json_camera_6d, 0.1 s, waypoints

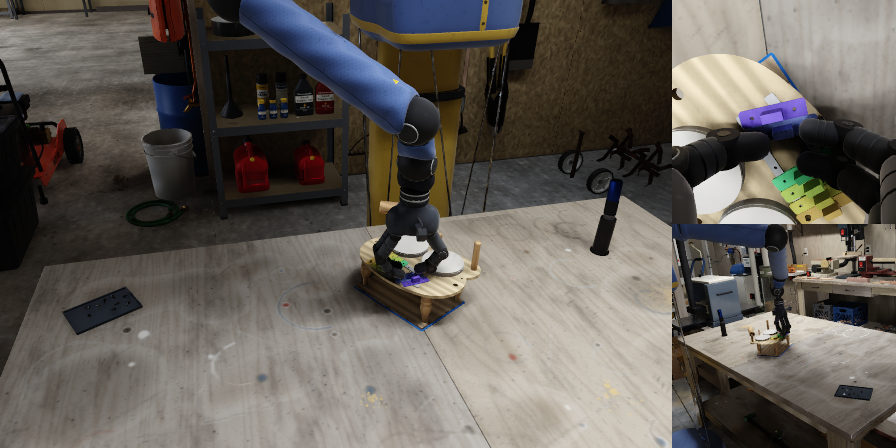R 160 107 1203, 1 87 50, -100 3 -4, 22, tips 0 -23 158, 15 21 160, -15 22 160. Base. Camera 793, 0 -87 -50
{"arm": {"position": [0.160, 0.107, 1.203], "rotation": [0.052, 0.499, -0.865, -0.999, 0.032, -0.042], "gripper": 0.022, "thumb": [0.000, -0.023, 0.158], "index": [0.015, 0.021, 0.160], "middle": [-0.015, 0.022, 0.160]}, "base": [0.000, 0.000, 0.000]}

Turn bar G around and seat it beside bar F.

{"arm": {"position": [0.161, 0.109, 1.204], "rotation": [0.061, 0.500, -0.864, -0.998, 0.037, -0.049], "gripper": 0.022, "thumb": [0.000, -0.022, 0.159], "index": [0.015, 0.022, 0.160], "middle": [-0.015, 0.022, 0.160]}, "base": [0.000, 0.000, 0.000]}
